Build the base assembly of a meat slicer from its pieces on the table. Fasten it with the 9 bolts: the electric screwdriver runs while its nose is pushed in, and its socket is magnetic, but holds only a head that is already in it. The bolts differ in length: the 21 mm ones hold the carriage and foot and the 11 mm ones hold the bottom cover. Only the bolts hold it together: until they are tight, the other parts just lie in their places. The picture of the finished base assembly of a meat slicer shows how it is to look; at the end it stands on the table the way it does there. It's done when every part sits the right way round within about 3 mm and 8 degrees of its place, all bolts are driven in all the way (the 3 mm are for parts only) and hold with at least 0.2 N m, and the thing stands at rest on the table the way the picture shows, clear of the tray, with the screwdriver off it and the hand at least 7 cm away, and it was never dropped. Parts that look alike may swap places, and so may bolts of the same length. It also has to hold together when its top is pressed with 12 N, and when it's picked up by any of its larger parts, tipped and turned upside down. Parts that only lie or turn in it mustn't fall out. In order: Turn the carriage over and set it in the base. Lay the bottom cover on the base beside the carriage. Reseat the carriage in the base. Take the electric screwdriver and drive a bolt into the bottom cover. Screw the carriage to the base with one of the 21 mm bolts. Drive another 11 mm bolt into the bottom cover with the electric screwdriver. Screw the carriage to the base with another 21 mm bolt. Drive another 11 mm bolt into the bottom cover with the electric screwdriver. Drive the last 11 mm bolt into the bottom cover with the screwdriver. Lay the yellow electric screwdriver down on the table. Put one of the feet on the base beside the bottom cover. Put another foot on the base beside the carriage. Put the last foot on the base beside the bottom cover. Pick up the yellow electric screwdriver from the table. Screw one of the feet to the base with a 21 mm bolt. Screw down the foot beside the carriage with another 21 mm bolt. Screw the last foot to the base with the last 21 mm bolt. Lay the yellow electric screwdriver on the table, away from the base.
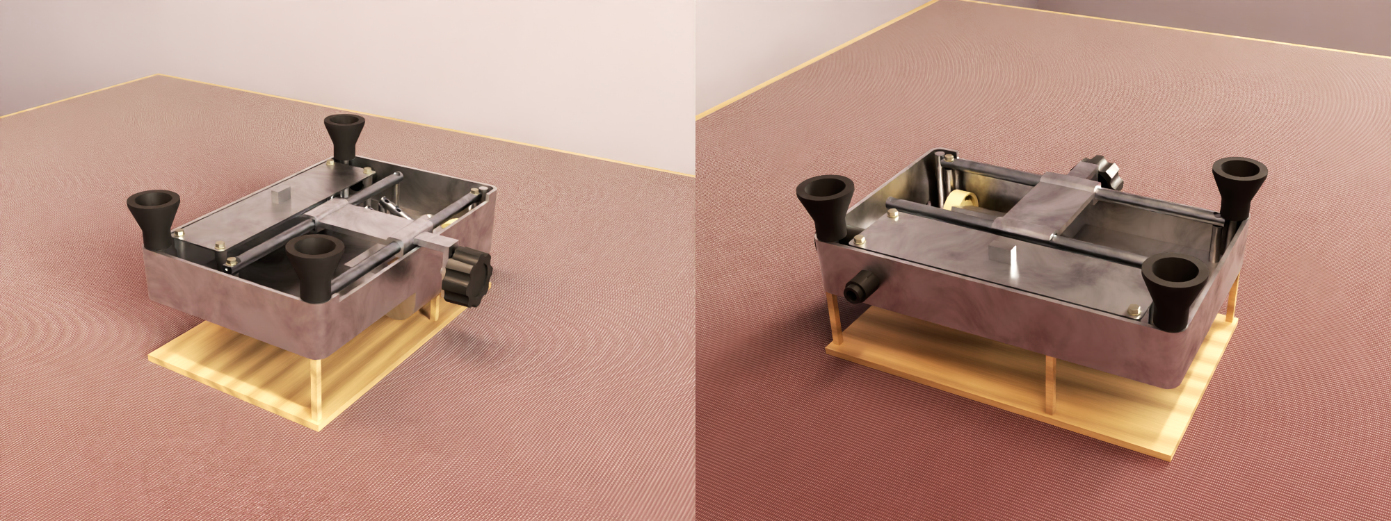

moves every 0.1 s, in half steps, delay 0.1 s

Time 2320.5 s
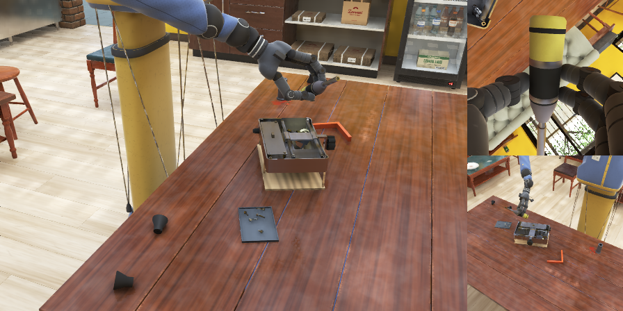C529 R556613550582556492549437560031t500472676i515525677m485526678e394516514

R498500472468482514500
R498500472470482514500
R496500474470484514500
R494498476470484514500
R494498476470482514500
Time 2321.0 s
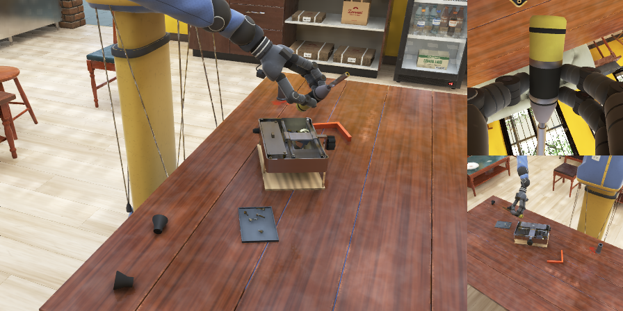C529 R555614542576564488544464582031t500472676i515525678m485526678e394514514

R494498474470482514500
R496500472470480514500
R498500476474482512500
R498498488
R498496500496498502500
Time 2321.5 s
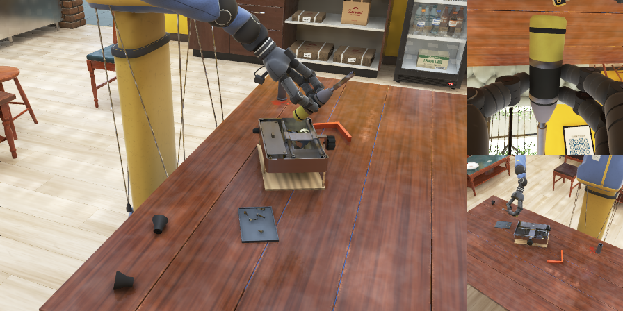C529 R554616535571569483531491595031t500472676i515525678m485526678e395514513

hold
hold
hold
hold
R498496500498498502500
R496498490488490508500
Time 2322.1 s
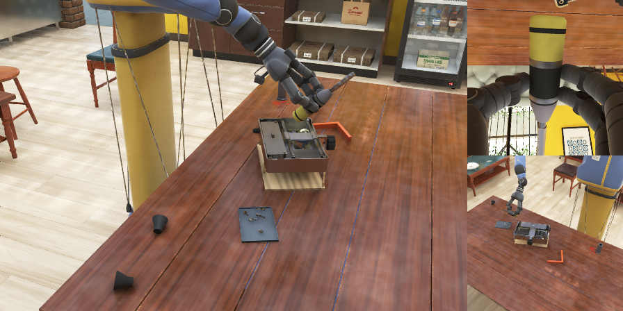C529 R554616535570569483531492595031t500472676i515525678m485526678e395515513

R494502480478482514500
R494504472476478516500
R494506470476476516500
R496506474476476516500
R496506476474478516500
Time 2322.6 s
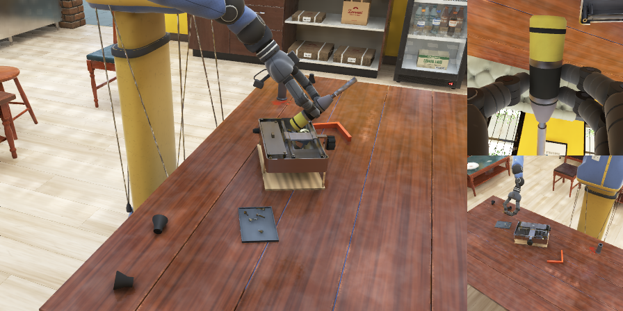C529 R552619527564574482512513598031t500472676i515525678m485526678e396516513

R496506476474478518500
R496506474476476518500
R496504472476476516500
R496506472476478516500
R496508472474478518500
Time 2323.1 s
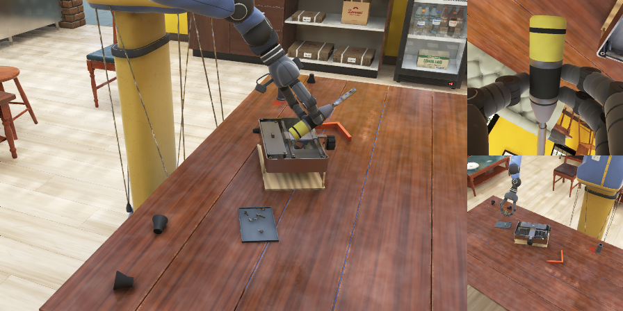C529 R551622519557579478487535593031t500472676i515526678m485526678e399519513

R496506472474476518500
R496508474476476518500
R496508474480476518500
R498510474482474518500
R496512472482474520500e520512498
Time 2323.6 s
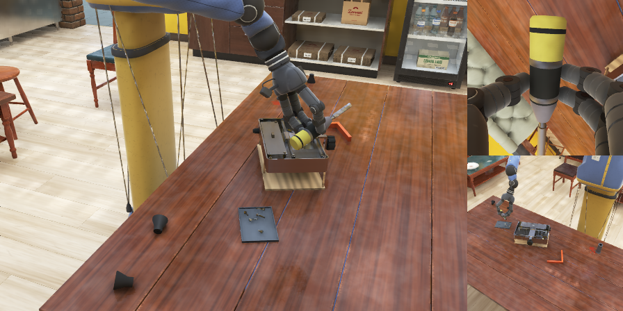C529 R551625511549583473460549578031t500472676i515526678m485526678e403524513

R496512472482474520500
R498510472482474520500
R498512474482474520500
R498512472482474520500
R496514472482474520500
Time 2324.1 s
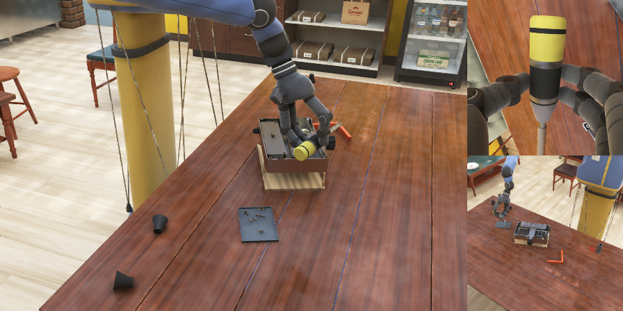C529 R550630502540587471433550556031t500472676i515526678m485526678e409528512

R496512474482472520500
R494512472482472520500
R494512472482474520500
R496512474482474520500
R496512476484474520500
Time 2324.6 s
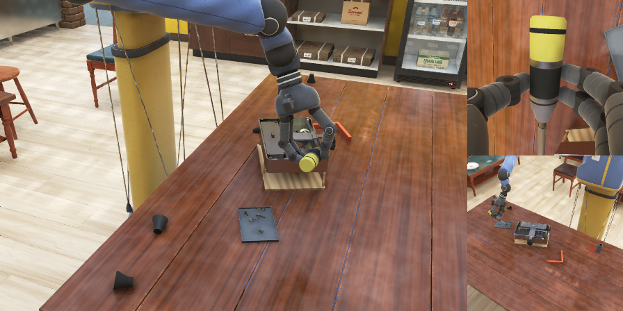C529 R549636494532589466414542528031t500472676i515526678m485526678e414532513

R494514476484474522500
R496516474486472522500
R496522474488472522500
R494524472490474522500
R496526472490474524500
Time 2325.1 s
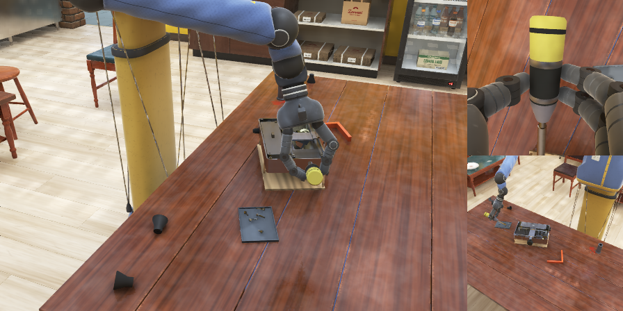C529 R547642485523590463403524499031t500472676i515526678m485526678e420536513

R496528472490472524500
R496530474490472524500
R498526474490472522500
R498526476490472522500
R498526476490472524500
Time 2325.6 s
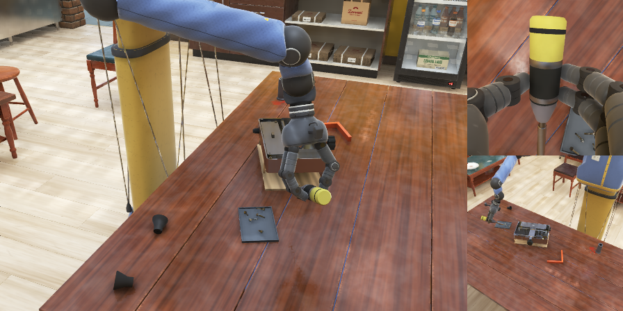C529 R546651477513591460404502472031t500472676i515526678m485526678e428541514

R498526478490472524500
R496526476492472522500
R494524476492474522500
R494520476490476520500
R496522484492482516500
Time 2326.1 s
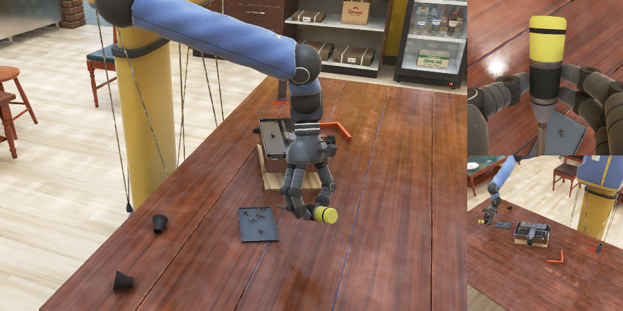C529 R546660469505590456416479449031t500472676i515526678m485526678e436545515

R498526492496488510500
R498528496496494504500
R496524498
R496512502500500500500
hold
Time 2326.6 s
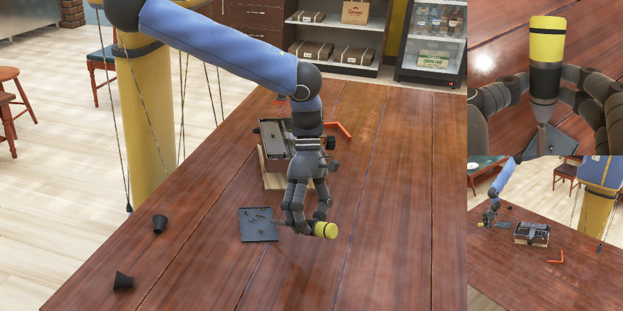C529 R545668466502588453422472444031t500472676i515526678m485526678e440549516

hold
hold
hold
hold
hold
hold
hold
hold
Rt500521492
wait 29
Rm500484494
hold
hold
Ri500486496
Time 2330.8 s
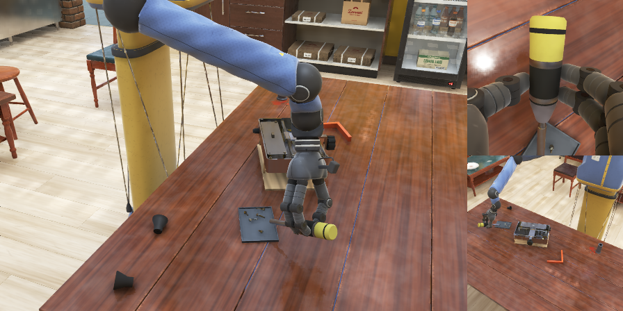C529 R545668466502589454422472443031t500472676i515526678m485526677e440549516

hold
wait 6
R496496500
R486500492498502500500i500485495
R476504484
R476504482500504500500
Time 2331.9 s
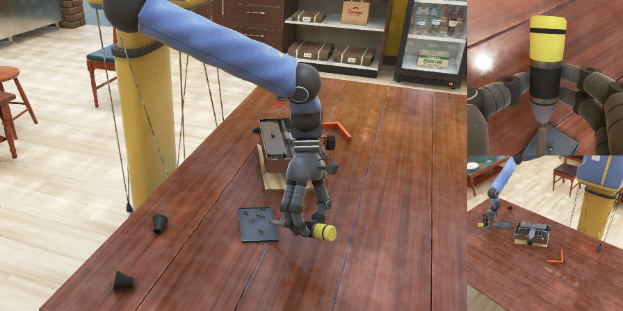C529 R544669465502588453422472444031t500472676i515526678m485526677e440549516

R480504484
R488504492498502500500
R492504498
R498506502
R500504502
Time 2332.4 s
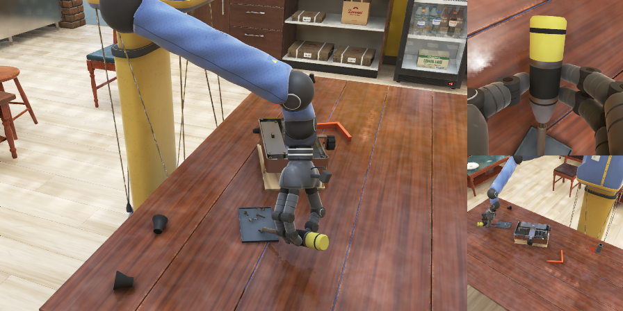C529 R540672462501588453421471446031t500472676i515526678m485526677e438549516

R500500504
hold
Rm500484495
hold
hold
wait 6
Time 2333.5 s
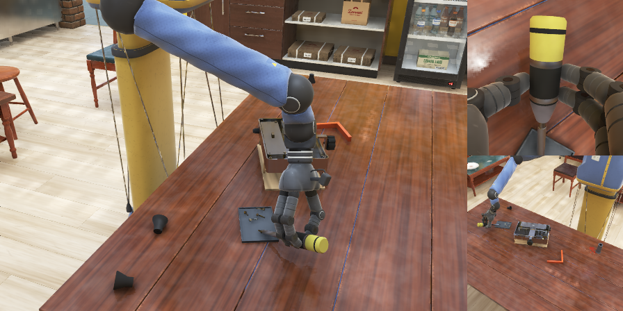C529 R540673461501588452421471446031t500472676i515526678m485526678e438550517

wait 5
R498494504
R494496506
R494496506
R494494506
R494492508
R490492514
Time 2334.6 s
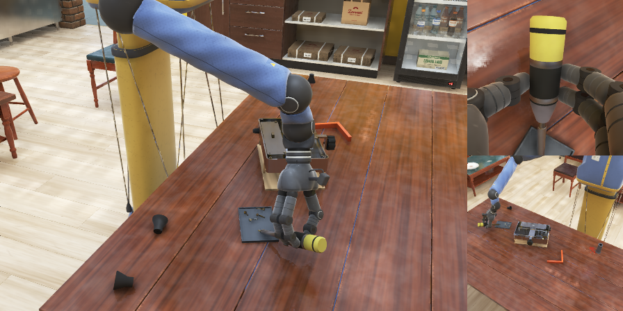C529 R539674462501588452421471446031t500472676i515526678m485526678e438549516

R486494518
R482496522
R482496522
R482496522
R482494520
